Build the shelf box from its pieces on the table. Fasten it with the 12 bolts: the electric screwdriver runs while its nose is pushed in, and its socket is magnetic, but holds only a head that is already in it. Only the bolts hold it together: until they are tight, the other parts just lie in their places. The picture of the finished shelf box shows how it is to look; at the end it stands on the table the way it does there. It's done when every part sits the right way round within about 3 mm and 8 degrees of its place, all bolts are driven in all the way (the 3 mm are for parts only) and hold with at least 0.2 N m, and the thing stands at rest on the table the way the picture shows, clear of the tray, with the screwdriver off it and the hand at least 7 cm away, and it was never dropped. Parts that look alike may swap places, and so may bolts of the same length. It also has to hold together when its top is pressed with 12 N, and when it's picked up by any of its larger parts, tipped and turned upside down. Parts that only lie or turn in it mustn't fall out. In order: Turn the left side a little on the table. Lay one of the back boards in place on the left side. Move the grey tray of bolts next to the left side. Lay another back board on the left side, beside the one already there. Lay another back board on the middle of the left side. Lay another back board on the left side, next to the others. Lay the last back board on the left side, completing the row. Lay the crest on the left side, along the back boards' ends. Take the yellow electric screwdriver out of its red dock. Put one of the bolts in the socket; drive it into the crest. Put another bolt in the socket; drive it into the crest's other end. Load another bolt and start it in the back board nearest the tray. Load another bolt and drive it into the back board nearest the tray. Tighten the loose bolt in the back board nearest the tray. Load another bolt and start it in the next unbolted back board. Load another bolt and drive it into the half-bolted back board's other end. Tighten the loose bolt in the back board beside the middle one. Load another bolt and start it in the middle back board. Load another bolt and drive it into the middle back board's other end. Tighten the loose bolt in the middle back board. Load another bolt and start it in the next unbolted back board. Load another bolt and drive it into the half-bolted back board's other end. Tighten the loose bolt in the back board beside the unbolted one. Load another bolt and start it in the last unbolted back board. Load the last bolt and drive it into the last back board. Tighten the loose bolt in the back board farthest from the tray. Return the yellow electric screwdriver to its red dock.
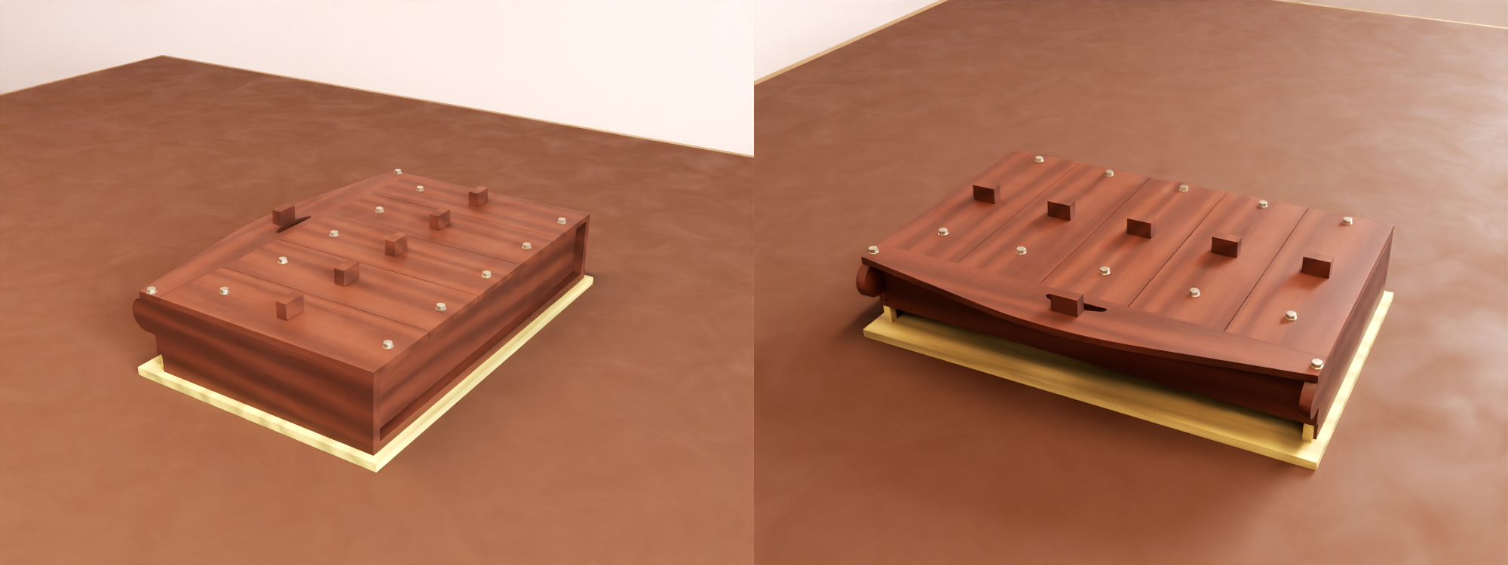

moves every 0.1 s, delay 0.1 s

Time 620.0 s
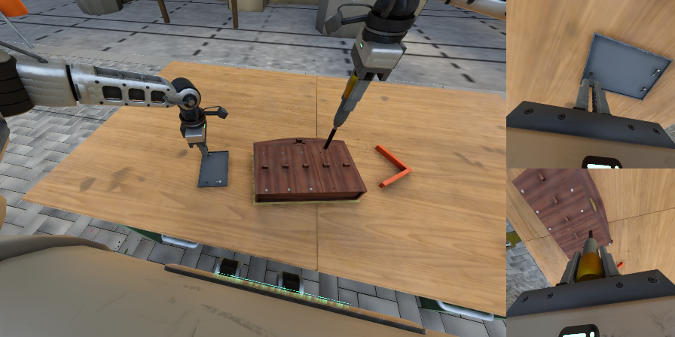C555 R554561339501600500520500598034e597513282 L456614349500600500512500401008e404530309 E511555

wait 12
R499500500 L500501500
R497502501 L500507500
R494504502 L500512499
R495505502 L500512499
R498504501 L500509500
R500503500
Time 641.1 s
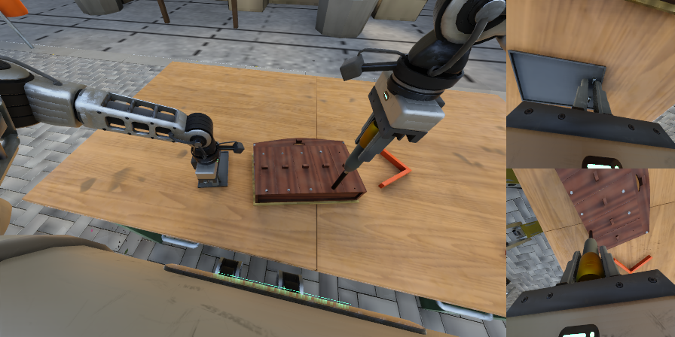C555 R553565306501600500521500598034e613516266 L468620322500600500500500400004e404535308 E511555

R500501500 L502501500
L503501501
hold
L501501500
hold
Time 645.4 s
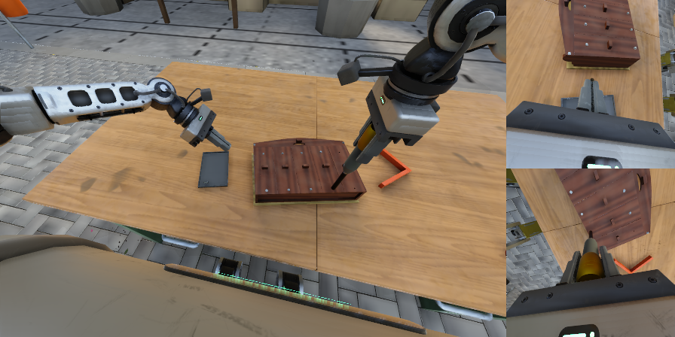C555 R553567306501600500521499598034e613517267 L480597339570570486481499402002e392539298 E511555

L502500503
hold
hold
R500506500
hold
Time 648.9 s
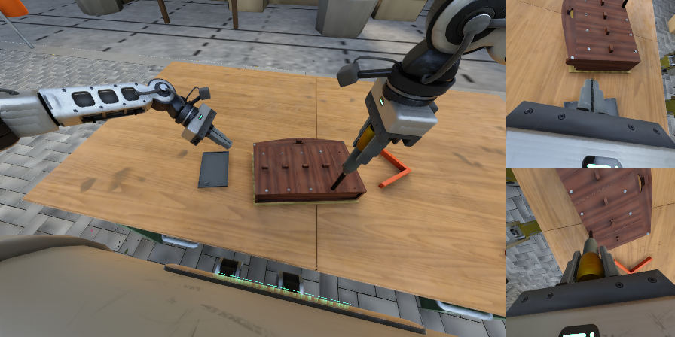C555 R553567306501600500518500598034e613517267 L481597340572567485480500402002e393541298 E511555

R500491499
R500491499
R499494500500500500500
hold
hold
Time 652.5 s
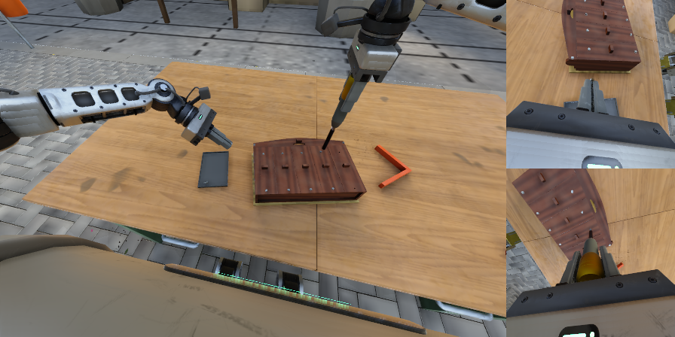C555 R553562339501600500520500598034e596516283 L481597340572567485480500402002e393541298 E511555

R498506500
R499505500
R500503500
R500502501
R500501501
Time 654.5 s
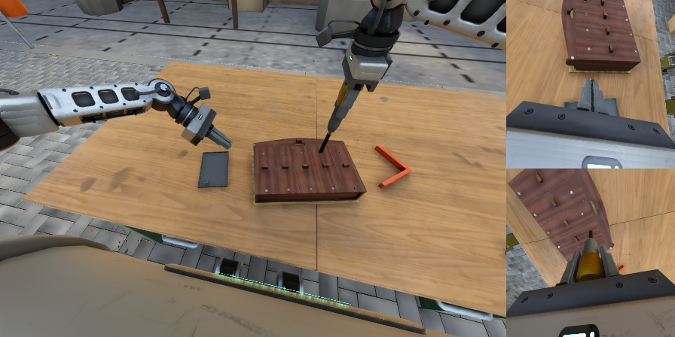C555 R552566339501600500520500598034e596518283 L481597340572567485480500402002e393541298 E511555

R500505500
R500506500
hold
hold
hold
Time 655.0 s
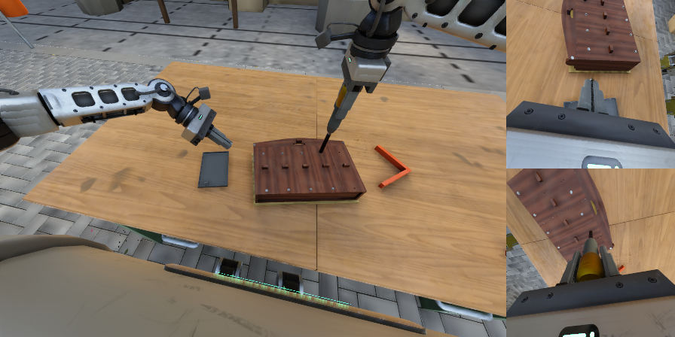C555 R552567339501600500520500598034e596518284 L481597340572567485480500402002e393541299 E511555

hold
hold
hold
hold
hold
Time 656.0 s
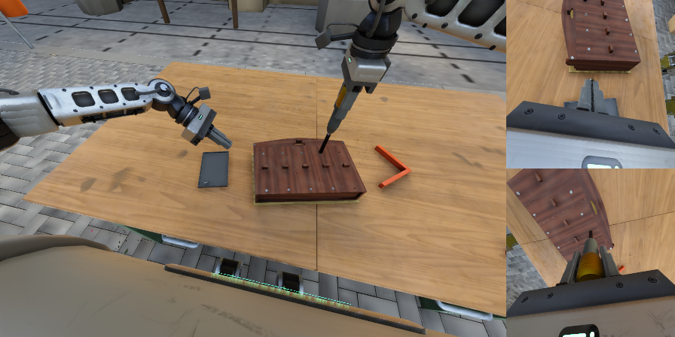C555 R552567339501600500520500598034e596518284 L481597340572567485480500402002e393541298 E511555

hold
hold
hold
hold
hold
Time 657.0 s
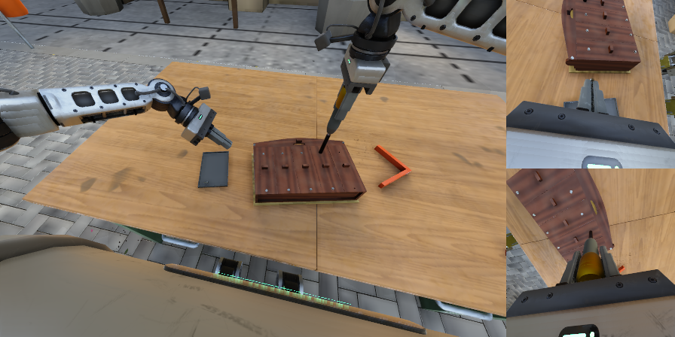C555 R552567340501600500520500598034e596518284 L481597340572567485480500402002e393541299 E511555

R500506500
R499507500
hold
hold
hold
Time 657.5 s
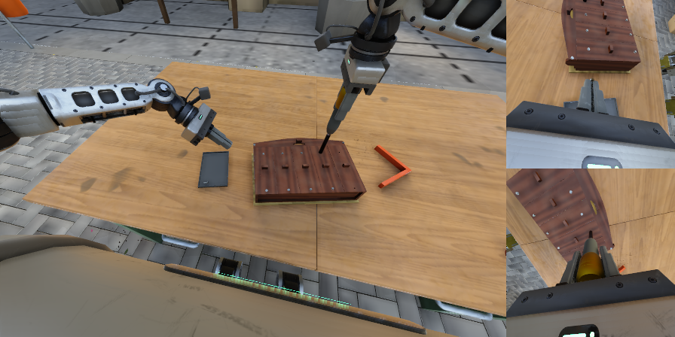C555 R552568340501600500520500598034e596519284 L481597340572567485480500402002e393541299 E511555

hold
hold
L500500501
hold
Re501510500
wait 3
R500508500
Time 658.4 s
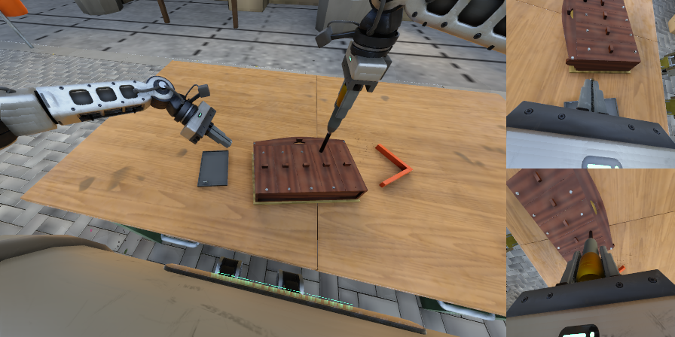C555 R552566340501600500520500598034e596519284 L481596340572567485480500402002e393540299 E511555

hold
hold
hold
hold
hold
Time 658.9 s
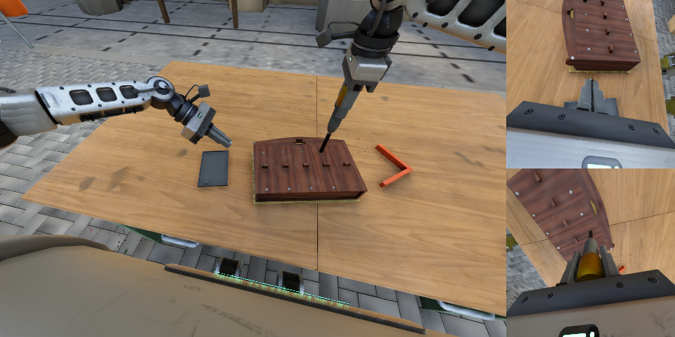C555 R552566340501600500520500598034e596519284 L481596340572567485480500402002e393540299 E511555

R499505500500498500500
R500501500500495500500
R500495500500495501500
R500491500
R500492500
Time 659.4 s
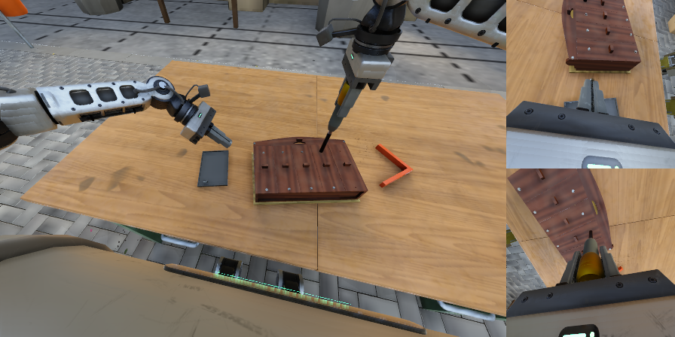C555 R552565339501600500515500599034e596518283 L481596340572567485480500402002e392540298 E511555

R499493500500500500500
hold
hold
hold
hold
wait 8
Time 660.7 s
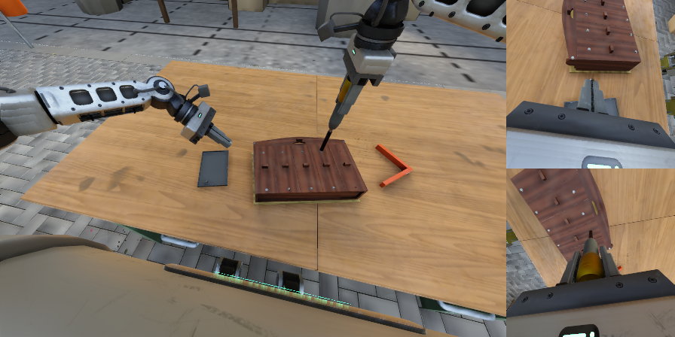C555 R552563339501600500515500599034e596518283 L481596340572567485480500402002e392540298 E511555

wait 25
R499497500
R497490499500500502500
R491483499501500505500
R477482498502501510500
R462485496503502514500
R454489494503502517500
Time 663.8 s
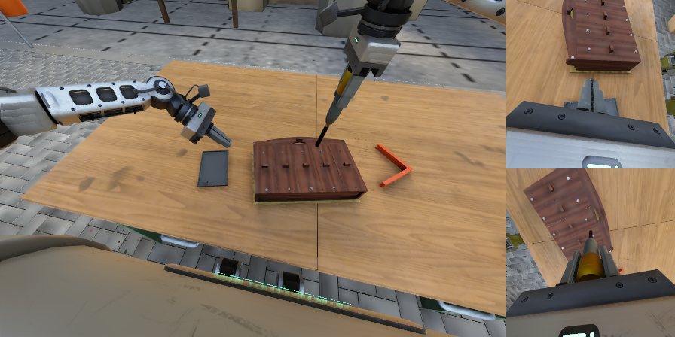C555 R547558339492600502516500599034e596516283 L481596340572567485480500402002e392540298 E511555

R451493493503501518500
R450497493503501519500
R449500494503501519500
R453502494503502518500
R459504494503501516500
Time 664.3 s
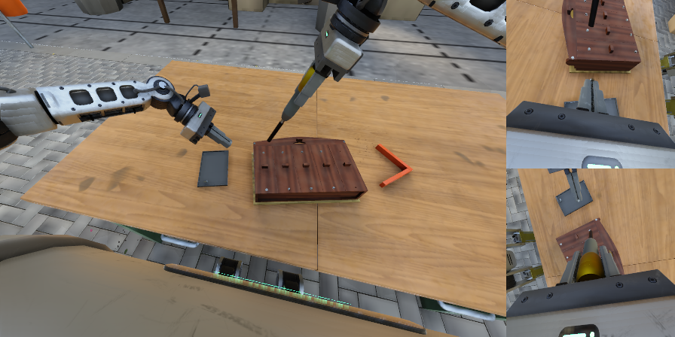C555 R521555336460591508519500598034e595522285 L481596340572567485480500402002e392540298 E511555

R470505496502501512500
R481505497501501507500
R492503499
hold
R500499500500499501500
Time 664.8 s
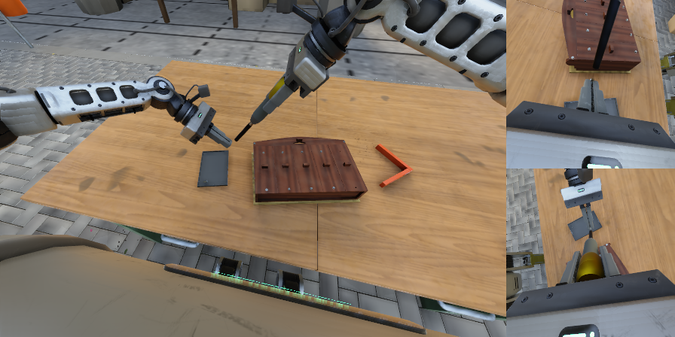C555 R507558334445583512521500598034e593529286 L481596340572567485480500402002e393540298 E511555

hold
hold
hold
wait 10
R498501501
R494503502
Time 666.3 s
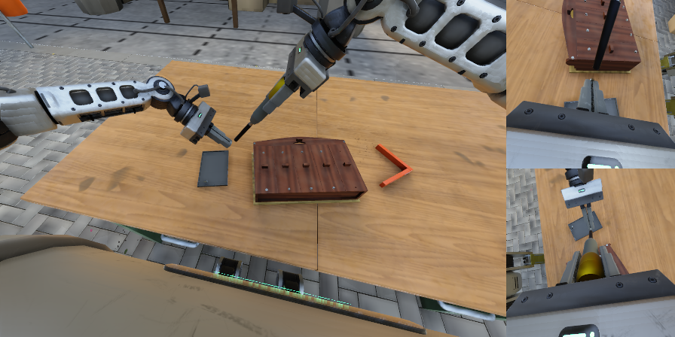C555 R506558334444582511520500598034e593529286 L481596340572567485480500402002e393540298 E511555

R492504502
R493504502
R495504502 L500499500
R497504501
R498503500
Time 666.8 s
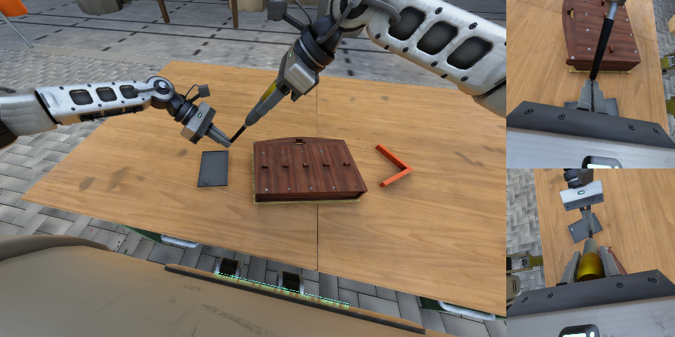C555 R503560335444582511520500598034e591530288 L481596340572567485480500402002e393540298 E511555

R499501500
hold
R499501501
R500501500
R500502499
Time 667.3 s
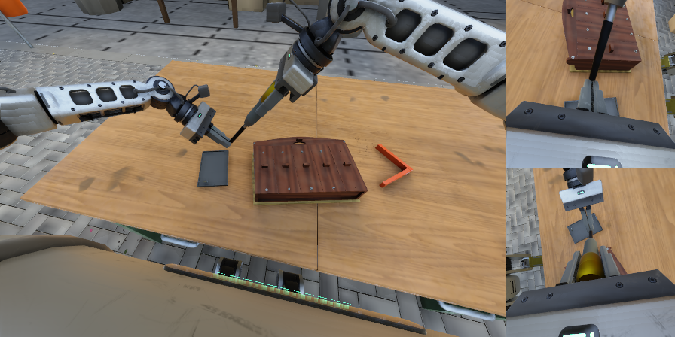C555 R503561336444582511520500598034e590530288 L480596340572568485480500402002e392540298 E511555

hold
R499502499
R498503500
R497504501
R497505501
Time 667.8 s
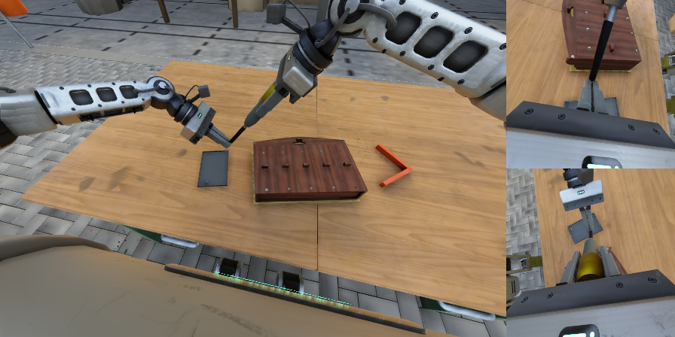C555 R503561335444582511520500598034e591531288 L480596340572568485480500402002e392540298 E511555

R496505500
R496505500
hold
hold
hold
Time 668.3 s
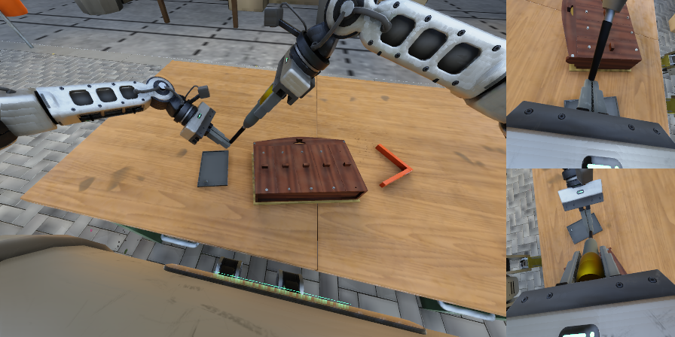C555 R502562336444582511520500598034e590531288 L480597340572568485480499402001e392540298 E511555

R499501499
R502498499
R502498499
hold
hold
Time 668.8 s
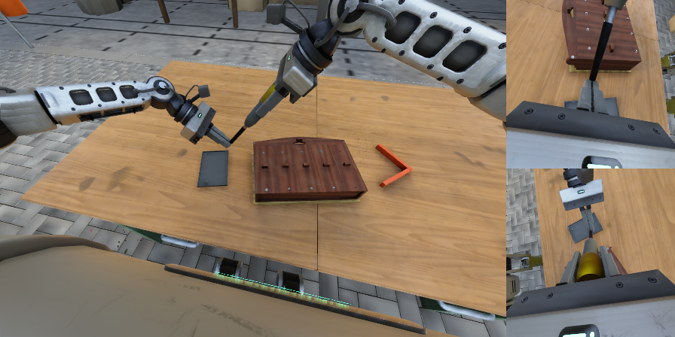C555 R503561335444582511520500598034e590531288 L480596340572568485480500402002e392540298 E511555

hold
R500501500
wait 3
R499501500
hold
R498502500
R497503501
R496504501
R496505501
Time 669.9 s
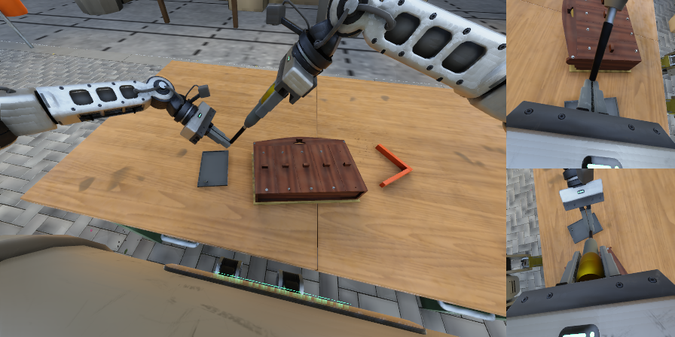C555 R503562335444582511520500598034e590531288 L480596340572568485480500402002e392540298 E511555

R496505500
hold
hold
hold
R499501500
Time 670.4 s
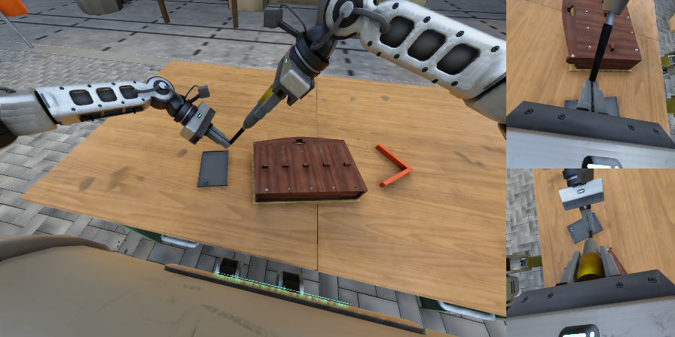C555 R502562335444582511520500598034e590531288 L480597340572568485480499402002e392540298 E511555

R501498499
R502496499
hold
hold
hold
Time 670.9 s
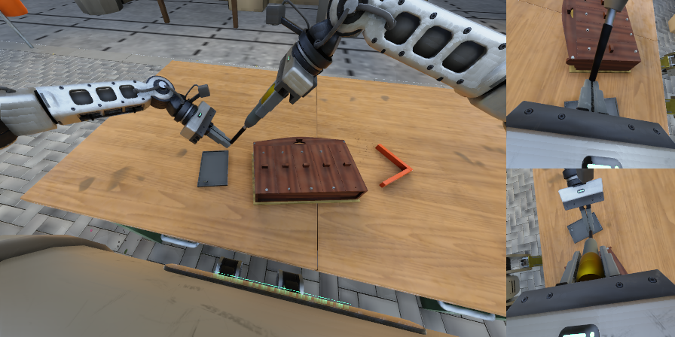C555 R503561335444582511520500598034e591531288 L480596340572568485480500402002e393540298 E511555

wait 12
R500499500 L501500499500500500514
L501500499500500500512
L500500500
hold
hold
R505492499 L494496500
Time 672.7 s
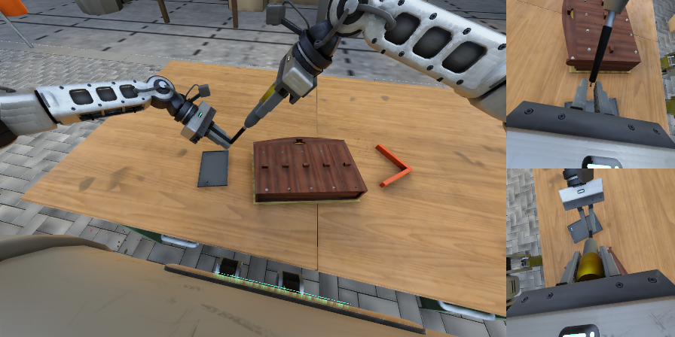C555 R503561335444582511520500598034e591531288 L481596340572568485480500402014e393540298 E511555

R511485498500501499500 L487491500500500502500
R523480498499501495500e509482495 L483495493501498510500
R535480500498500490500 L481505483501497519495e491484493
R545483502498500488500e510479492 L480514477502496525500
R548489503497500487500 L479521475502495527500e497492498
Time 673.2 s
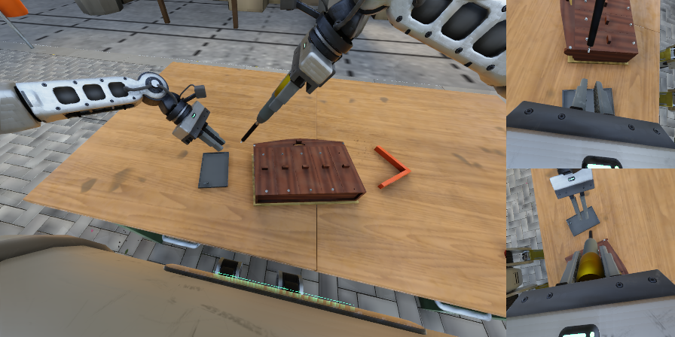C555 R512556335451587510521500598034e594526286 L474596337562577488482498402007e389536296 E511555

R551491505498500487500 L478522476503495527500
R552495505498500487500 L477524477503495528500
R552499505497500487500 L479526480503495526500
R552499505497500487500 L482523485504495523500
R551502504498500487500 L486519489503496517500
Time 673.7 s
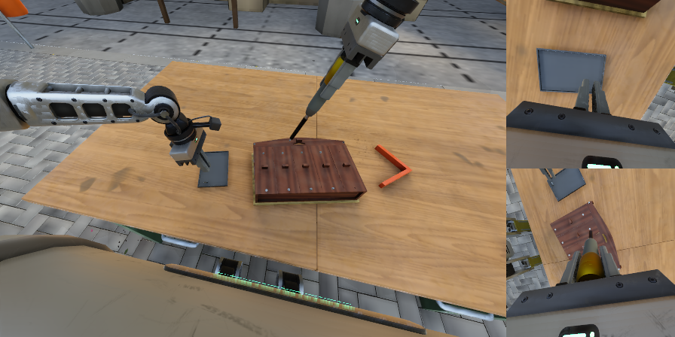C555 R540551337473596505521500598034e599517281 L462608325517598496493498400007e390533297 E511555

R549504504498500487500 L492514494502498510500
R545508504497500487500 L497508498
R540513504498500489500 L499503500500500501500
R528516503499500492500
R515516501499500496500
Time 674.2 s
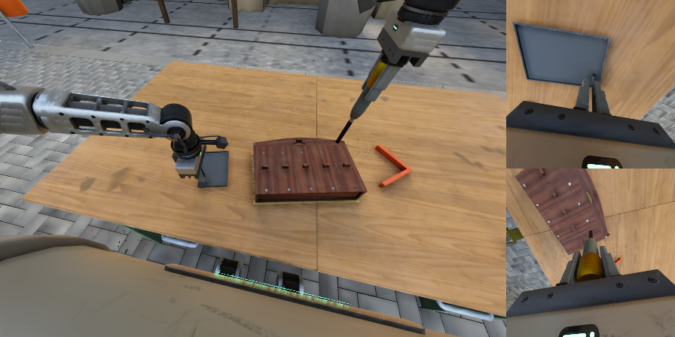C555 R565555339496600501521500598034e602516278 L458614322500600500497500400007e394535300 E511555

R505510500
R501503500500500499500
hold
hold
hold
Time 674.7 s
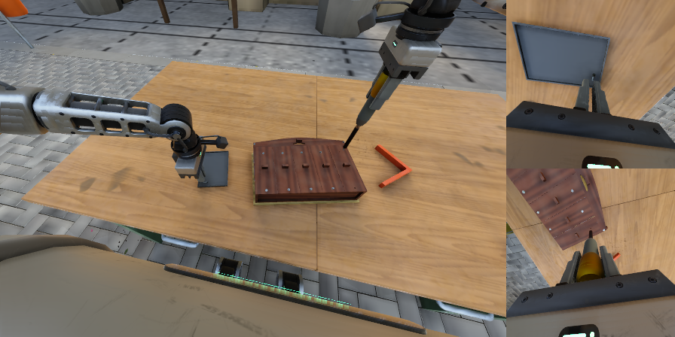C555 R569560339501600500520500598034e603518277 L458614322500600500497500400007e394535300 E511555

hold
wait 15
L500500499500500500493
R498501501
R496505501
R496506501 L500502500
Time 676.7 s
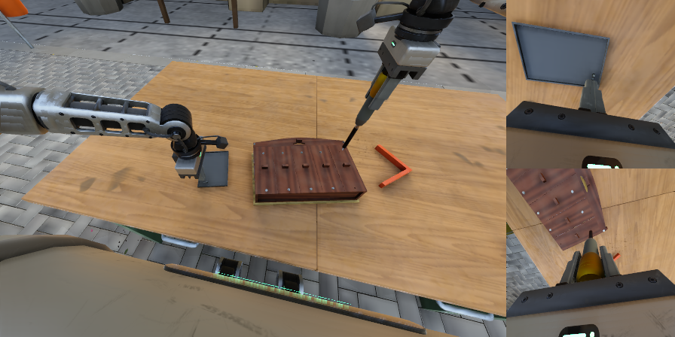C555 R569561339501600500520500598034e603518278 L458614322500600500497500400000e393535300 E511555

R498505501 L499503499500500500509
R499505501 L499503499
R499505500 L500502499
R499504500 L500504499
R500506500 L499508499e502500502
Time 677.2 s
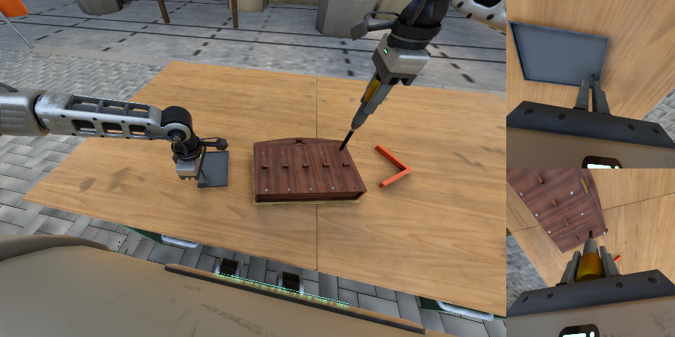C555 R568564340501600500520500598034e603519278 L458616321500600500497500400008e394535300 E511555

L499510499
R500500500 L500508500
L500505500
hold
L500503500500500500503
L500503500500500500503
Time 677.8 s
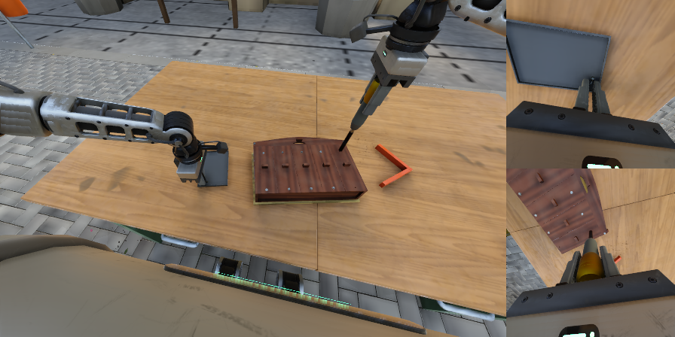C555 R568564340501600500520500598034e603520278 L457618321500600500497500400008e394535301 E511555

L499503499500500500497
hold
hold
L501503502
L502503502
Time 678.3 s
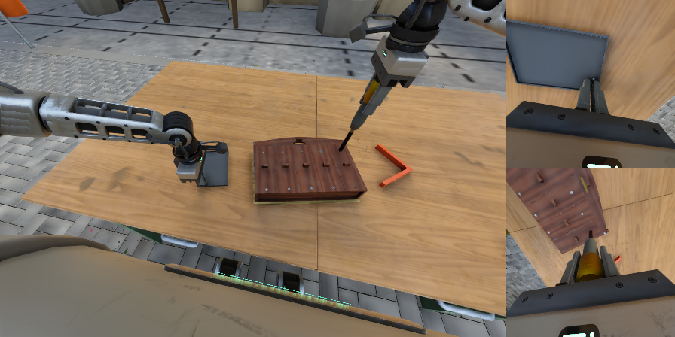C555 R568564340501600500520500598034e603520278 L457618321500600500497500400004e394535301 E511555

L503503502
L502502500
L501501500500500500500
L501501500
hold
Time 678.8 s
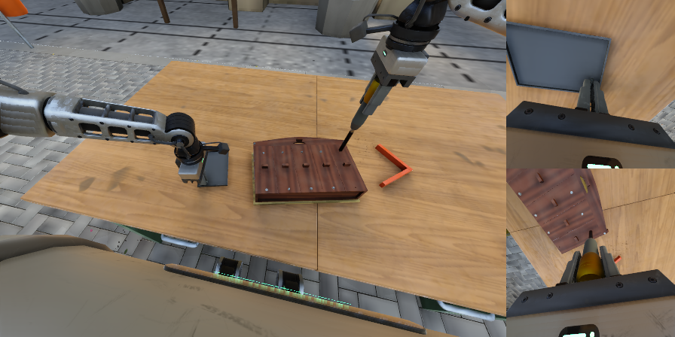C555 R568564340501600500520500598034e603519278 L458619321500600500497500400004e395536302 E511555

hold
L501502500500500500495
hold
hold
hold
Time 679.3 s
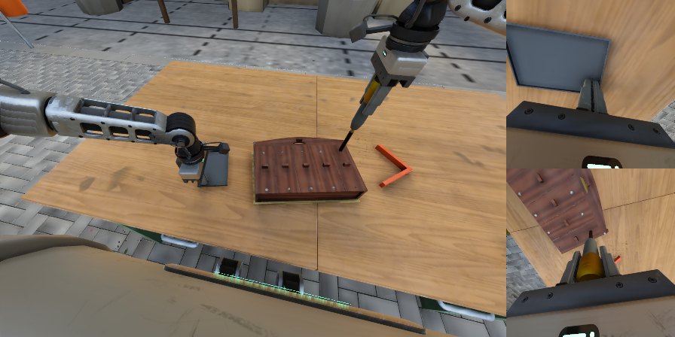C555 R568564340501600500520500598034e603520278 L458619321500600500497500400002e395536302 E511555

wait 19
R500502500
R500504500
R500506500
R500506501
R500506501
hold
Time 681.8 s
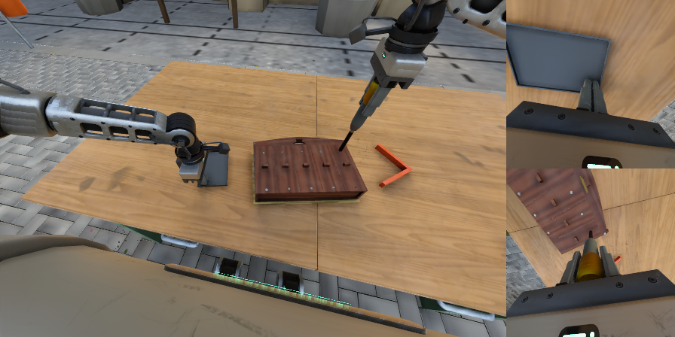C555 R568565340501600500520500598034e603520279 L458619321500600500497500400002e395536302 E511555

hold
R500504500
hold
hold
hold
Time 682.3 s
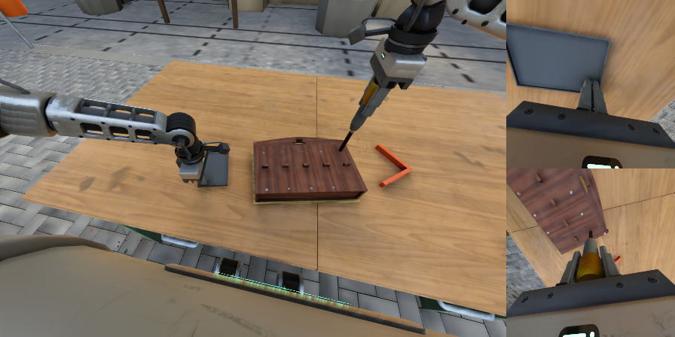C555 R568565340501600500520500598034e603520279 L458619321500600500497500400002e395536302 E511555

hold
hold
hold
hold
hold
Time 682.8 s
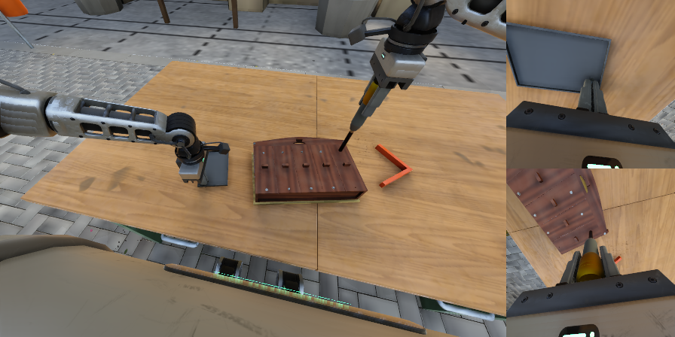C555 R568565340501600500520500598034e603520279 L458619321500600500497500400002e395536302 E511555

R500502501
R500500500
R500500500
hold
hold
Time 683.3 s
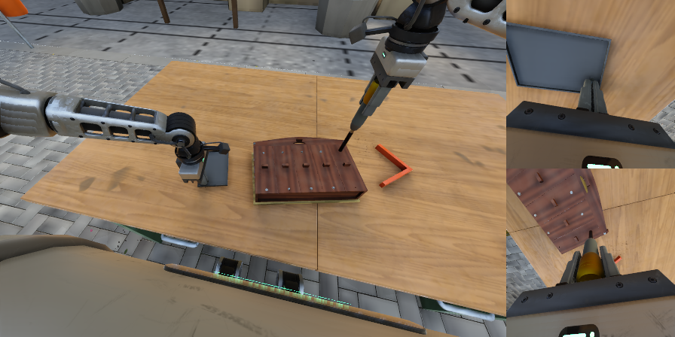C555 R568565340501600500520500598034e603520278 L458619321500600500497500400002e395536302 E511555

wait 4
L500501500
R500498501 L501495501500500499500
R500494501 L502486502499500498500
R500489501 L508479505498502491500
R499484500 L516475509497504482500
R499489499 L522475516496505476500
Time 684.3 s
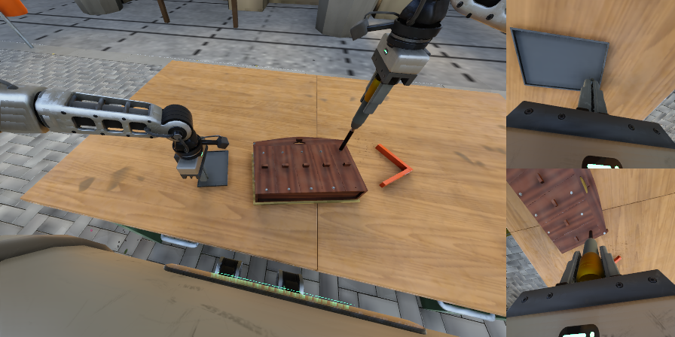C555 R568563340501600500520500598034e602519278 L460614322506600499496499400002e393534300 E511555

L526476521496505474500
L526477524497505473500
L525478524497505472500
L521480523498504473500
L518483521499504476500
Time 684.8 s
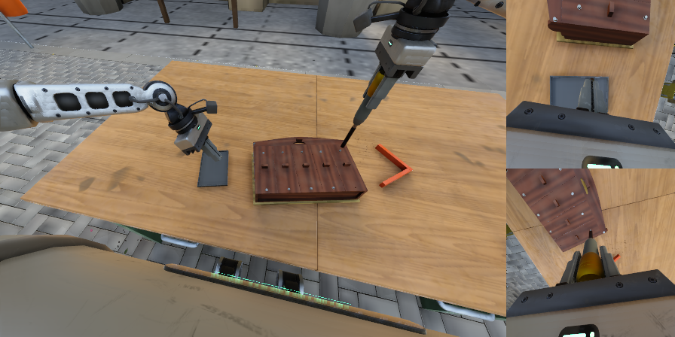C555 R568560340501600500520500598034e602518278 L473601333551585489485496401002e390535297 E511555

L514489516499503483500
L510496510500501489500
L506499505500500494500
R500499500
hold
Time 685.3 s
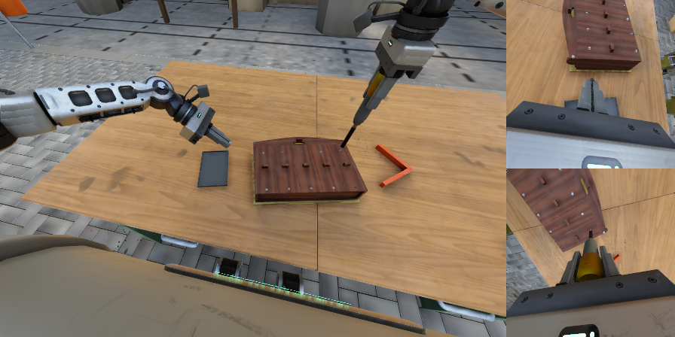C555 R568560340501600500520500598034e602518278 L480596341573567485481500402002e392541298 E511555

hold
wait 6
R499498500
R497490499500500501500
R491481499501500503500
R475479497502500508500
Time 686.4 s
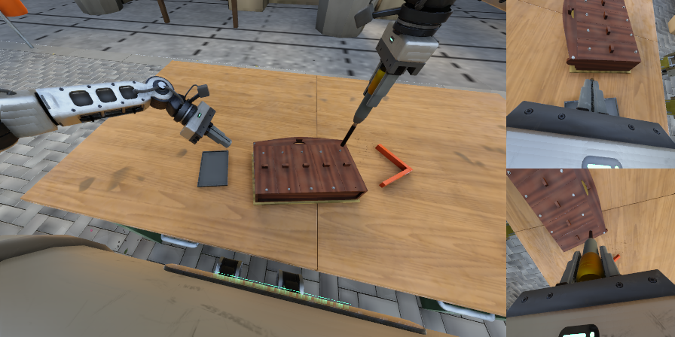C555 R567558340499600500521500598034e602517278 L480596340573567485480500402002e392541298 E511555

R460483495502500512500
R450489494502500514500
R446494494503500515500
R445499494503500515500
R446501495503500515500e494508506
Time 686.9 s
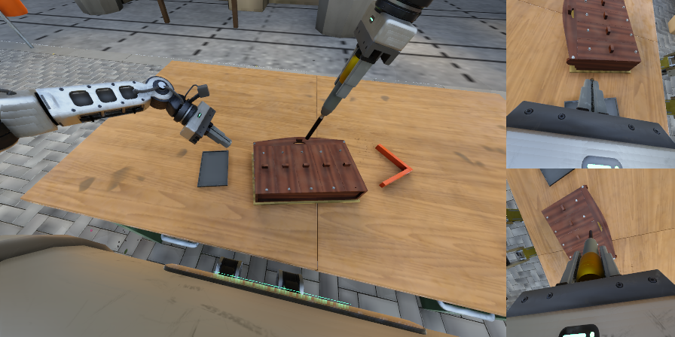C555 R543551337476597505521500598034e600517281 L480596341573567485480500402002e392541298 E511555

R446504494503500515500
R448506494503500515500
R451508495503500515500
R455509496503500514500
R467510497502500510500 L500500500
